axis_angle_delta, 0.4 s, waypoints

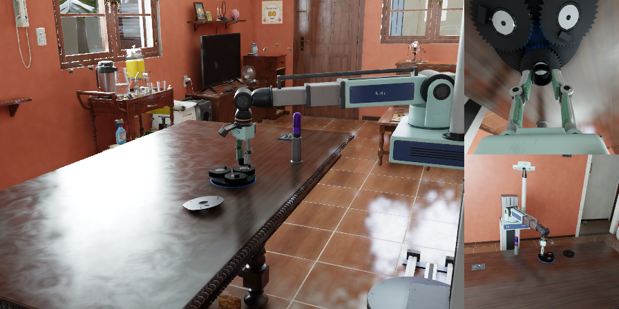R 673 223 74, 5 -6 -100, 89 -44 7, 33. Base. Camera -27 1755 578, 42 -86 -28, -90 -43 -2

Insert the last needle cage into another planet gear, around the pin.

position: -0.1 0.1 -0.7; rotation: -0.74 -0.67 -0.06 5.1; gripper: 2.4
